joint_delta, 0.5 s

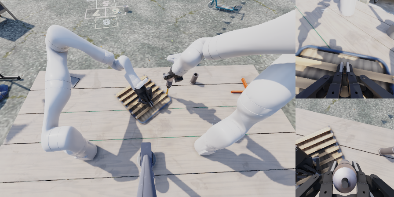R joints 26 7 -3 128 18 22 150, 426 -162 203, 41 11 -90, 25 -97 0, 38. L joints -4 68 -49 97 -2 43 103, 338 -36 48, -53 -53 -66, -75 65 8, 6. Camera -92 -3 811, 52 -2 -85, -4 -100 0

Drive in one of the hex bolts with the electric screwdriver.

R500499496492495515504490 L504501504498502498497502
